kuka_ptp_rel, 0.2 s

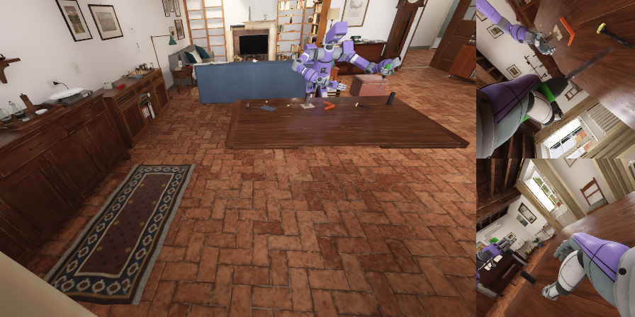R joints 110 38 -108 90 39 16 121, 560 51 955, -23 94 -25, 97 24 1, 69, tips 15 5 124, 21 89 125, 4 89 125, -13 90 122. L joints 69 50 -6 74 109 -66 -147, 658 365 1066, 98 -16 -14, 18 97 14, 0, tips 18 -39 124, 18 -46 124, 6 -40 74, -10 -39 71. Torso joints 394. Base. Camera 2577 -782 1571, -80 -9 -59, -7 100 -5

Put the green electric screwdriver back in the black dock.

R: PTP_REL {A1 -0.02, A2 -0.16, A3 0.08, A4 0.00, A5 0.03, A6 -0.23, A7 -0.05}
R: GRIP(69.3)
L: PTP_REL {A1 0.02, A2 -0.01, A3 0.10, A4 -0.35, A5 0.15, A6 -0.18, A7 -0.28}
SET_base({forward -3.4, left 30.3, turn_left 0.00})
